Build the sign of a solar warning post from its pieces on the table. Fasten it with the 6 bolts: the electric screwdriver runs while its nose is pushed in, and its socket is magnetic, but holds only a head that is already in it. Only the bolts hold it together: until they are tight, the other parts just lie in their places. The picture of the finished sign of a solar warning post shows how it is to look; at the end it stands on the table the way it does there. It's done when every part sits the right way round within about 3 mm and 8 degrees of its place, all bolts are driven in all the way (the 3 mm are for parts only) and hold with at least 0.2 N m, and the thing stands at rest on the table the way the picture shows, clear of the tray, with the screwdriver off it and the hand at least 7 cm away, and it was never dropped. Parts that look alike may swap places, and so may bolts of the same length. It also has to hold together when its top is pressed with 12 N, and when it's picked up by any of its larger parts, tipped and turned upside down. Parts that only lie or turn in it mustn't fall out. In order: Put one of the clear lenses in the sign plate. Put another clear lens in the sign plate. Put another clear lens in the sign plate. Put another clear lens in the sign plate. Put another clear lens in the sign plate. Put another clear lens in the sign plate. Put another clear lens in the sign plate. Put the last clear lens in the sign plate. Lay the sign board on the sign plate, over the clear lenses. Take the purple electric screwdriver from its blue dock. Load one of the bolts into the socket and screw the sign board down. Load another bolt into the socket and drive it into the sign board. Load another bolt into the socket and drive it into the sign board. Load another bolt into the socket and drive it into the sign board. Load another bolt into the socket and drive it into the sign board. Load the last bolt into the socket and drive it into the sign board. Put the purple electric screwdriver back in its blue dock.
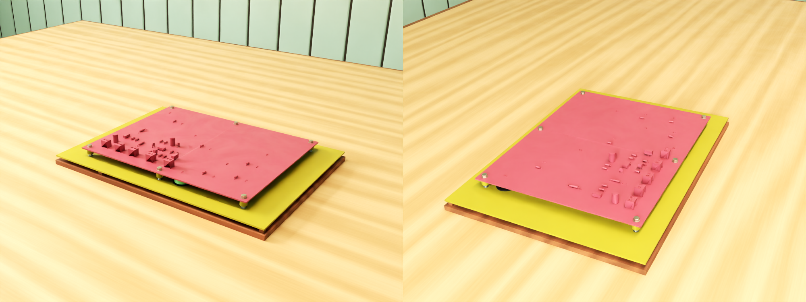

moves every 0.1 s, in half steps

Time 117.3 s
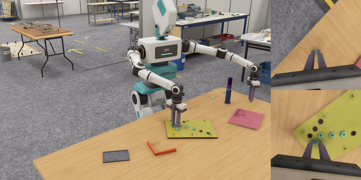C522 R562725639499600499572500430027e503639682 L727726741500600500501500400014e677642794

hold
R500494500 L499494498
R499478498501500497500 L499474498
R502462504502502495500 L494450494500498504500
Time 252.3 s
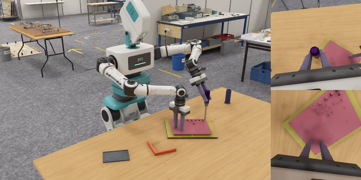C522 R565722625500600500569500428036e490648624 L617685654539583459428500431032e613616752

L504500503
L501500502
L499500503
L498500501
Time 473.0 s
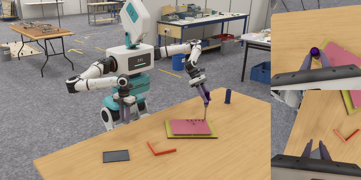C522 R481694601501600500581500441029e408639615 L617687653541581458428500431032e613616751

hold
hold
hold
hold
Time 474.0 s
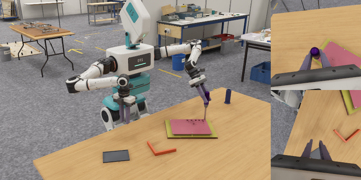C522 R481694601501600500581500441029e408639615 L617687653541581458428501431032e613616751

L498492501
L497486499
L497478499
L497476499
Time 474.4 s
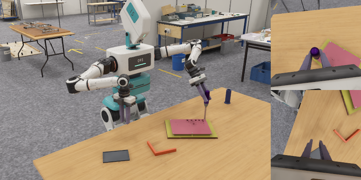C522 R481694601500600500581500441029e408639615 L617684653541581458428501431032e613615752

L501490502
hold
L500498500
hold
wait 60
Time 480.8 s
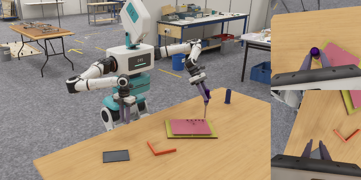C522 R481694601501600500581500441029e408638615 L617683653541581458428501431032e612614752

hold
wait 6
L498488501
L498472501
L500448500
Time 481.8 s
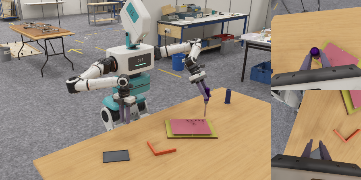C522 R481694601501600500581500441029e408638615 L617679653541581458428500431032e612613752

L499426503
L480424501500504500500
L453434498500510500500
L431448494500516500500e489468492
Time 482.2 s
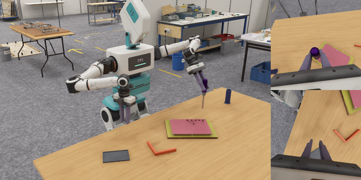C522 R481694601500600500581500441029e408638615 L610664653539581456424500435032e611608754

L416460491501522502500
L409468492500524500500
L410470494500522500500
L412470493500520500500
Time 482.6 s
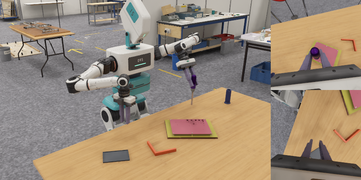C522 R481694601500600500581500441029e408638615 L590656652530581450414500449032e608602750

L417472493500520500500
L431478494500518500500e486478483
L451482497500512500500
L471488497498508501500
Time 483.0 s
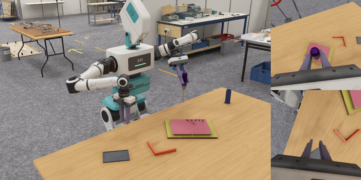C522 R481694601500600500581500441029e408639615 L576652650525581447409501459032e606597746

hold
L498500501
hold
hold
hold
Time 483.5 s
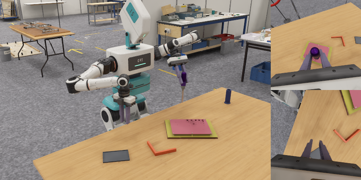C522 R481694601501600500581500441029e408639615 L575652650524581446409500460032e606597746

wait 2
R500500500 L501498502 B501500503
R509500500500498500500 L506498508500498500500 B502500514
R530500500498494501500 L518498520500494500500 B505500530
R548500501498490501500 L528498535500490500500 B508500545
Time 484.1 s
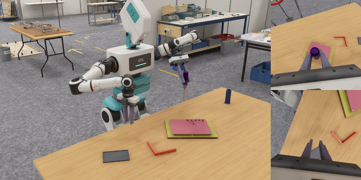C522 R490694600501600500584500446029e417639610 L581652656528581448411500453032e606598753

R555500505501488502500 L532500542500488500500 B510501556
R548500508501488502500 L525500539500488500500 B511501563
R537500510500492500500 L517498532500492500500 B511501566
R521500505499496498500 L509498520502494499500 B511500564
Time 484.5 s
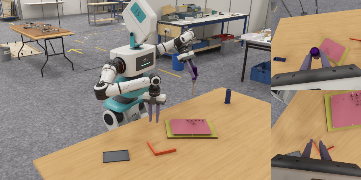C522 R528694604499600501596501471029e455641595 L602652682540581457427500432032e603600780

R504498500 L500498504502498499500 B510500558
R488498495499502498500 L493498488500502500500 B508500548
R474500489499506498500 L490498473500506500500 B506501534
R459500483500510500500 L488498461500510500500e503488471 B503501518
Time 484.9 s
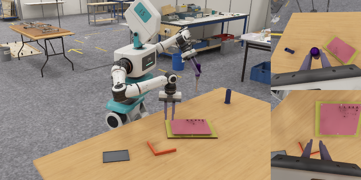C522 R548694608500600500599500484029e476641589 L610652696546581464437500422032e597599793

R450500479500512500500 L485496451500512500500
R452500478500512500500 L483496452499512498500
R464500483502508499500 L488498465499508498500
R483500493 L496498484500504500500
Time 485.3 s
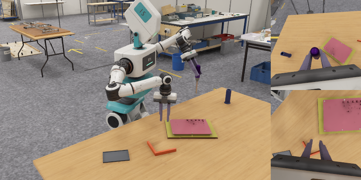C522 R539694605500600500597500477029e467639589 L607652687544581460432501427032e598597786

R495500498
hold
L500500500
hold
hold
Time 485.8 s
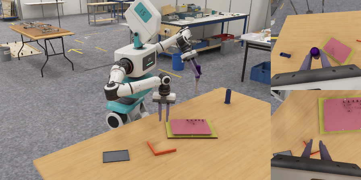C522 R539694604500600501597500477029e466639589 L607652686543581460432501427032e598597786

hold
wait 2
L507498505500498500500
L524498515500494500500
L545500528501490502500
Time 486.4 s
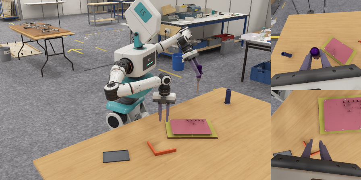C522 R539694604500600501597500477029e466639589 L611652689544581462434501425032e598598787

L566500542501484502500
L582498551500480500500
L588498555500480500500
L589500556501480502500e495514532
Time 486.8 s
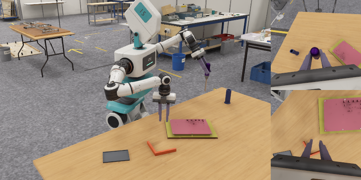C522 R539694604500600501597500477029e466639589 L629652700548582469445500416032e598602795

L591500556502478499500
L590500554502478499500
L588502555500480500500
L588500555499480498500
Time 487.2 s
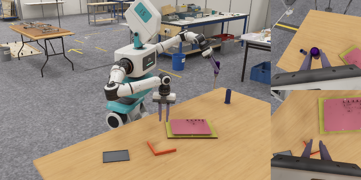C522 R539694604500600501597500477029e466639589 L650653713552583477459500409032e597606800

L589498556501478497500
L588498557501478497500e499502503
L588496555498480496500
L587494553498480496500
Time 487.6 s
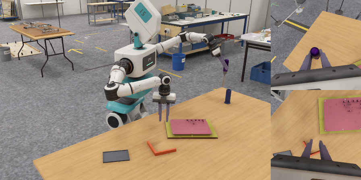C522 R539694604500600500597500477029e466639589 L670653725556582486475500403032e597607801

L585498552501480497500
L571504544501484497500
L542514527498490496500
L519516515498494496500
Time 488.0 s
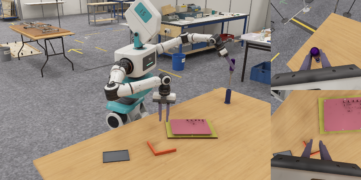C522 R539694604500600500597500477029e466639589 L683655734558581491485500401032e599609799

hold
L499500498
L499498498
hold
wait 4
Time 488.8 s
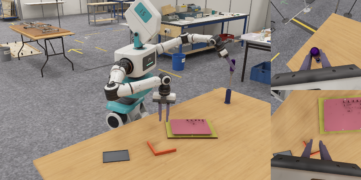C522 R539694604500600500597500477029e466639589 L683656734558581492486500401032e599610799

L497506499
L497522499
L497540499
L498554501
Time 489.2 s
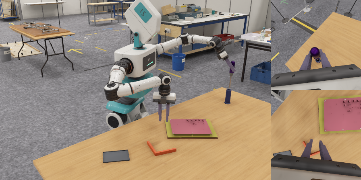C522 R539694604500600501597500477029e466639589 L683661734558581492486500401032e599612800

L498562501
L498566501e504516503
L496568500
L496568502
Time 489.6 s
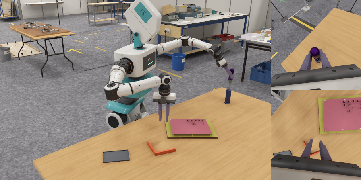C522 R539694604500600501597500477029e466639589 L683676734558581492486500401032e600616801

L496560502
L496546502
L498532501
L500522500
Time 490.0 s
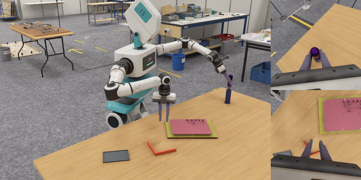C522 R539694604500600500597500477029e466639589 L682687734558581492486500401032e601621801

L500518500
L498516501
L498512501
L500504500
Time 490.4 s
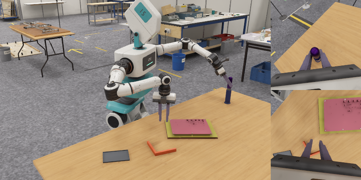C522 R539694604500600500597500477029e466639589 L682691734558581491486500401032e601622801

hold
hold
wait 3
L500498500502500499518
L500500500
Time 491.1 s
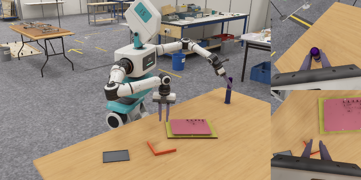C522 R539694604500600500597500477029e466639589 L682691734559581492486501401032e601622800

L501500502500500500500
hold
hold
hold
